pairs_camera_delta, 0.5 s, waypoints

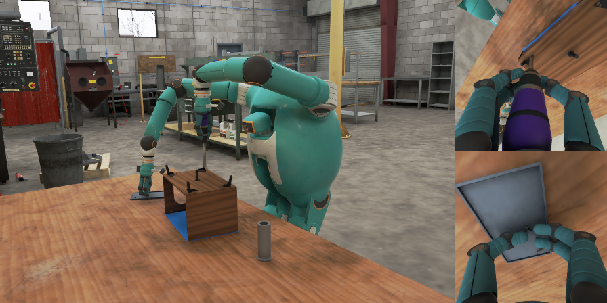R -364 196 1828, -8 99 11, -8 11 -99, 7, tips 0 -13 129, 12 12 131, -12 12 130. L -94 -61 1575, 0 97 23, -32 22 -92, 21, tips 0 19 144, 12 -19 146, -12 -17 146. Base. Camera 1319, -3 -98 -20

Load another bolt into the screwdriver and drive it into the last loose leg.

R: position x=+0 y=+8 z=+3 grip=-1 thumb thumb_x=+0 thumb_y=+0 thumb_z=+0 index index_x=+0 index_y=+0 index_z=+0 middle middle_x=+0 middle_y=-1 middle_z=+0 | L: position x=+1 y=+3 z=+0 rotation rx=+0.0 ry=+0.9 rz=+0.0 grip=-15 thumb thumb_x=+0 thumb_y=-29 thumb_z=-15 index index_x=+0 index_y=+26 index_z=-12 middle middle_x=+0 middle_y=+20 middle_z=-9 | base forward=+0 left=+0 turn_left=+0.0
